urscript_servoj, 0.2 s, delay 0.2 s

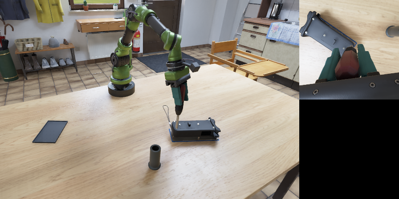R joints 31 28 -17 79 -3 69 135, 409 -345 210, 27 -12 -95, -42 -91 -1, 34. Camera 453 -982 584, -22 83 -52, 96 28 3
servoj([0.5371, 0.4950, -0.2933, 1.3731, -0.0481, 1.2006, 2.3542])
rq_move(162)

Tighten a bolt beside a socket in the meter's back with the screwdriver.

servoj([0.5367, 0.5006, -0.2935, 1.3842, -0.0443, 1.1862, 2.3559])
rq_move(254)
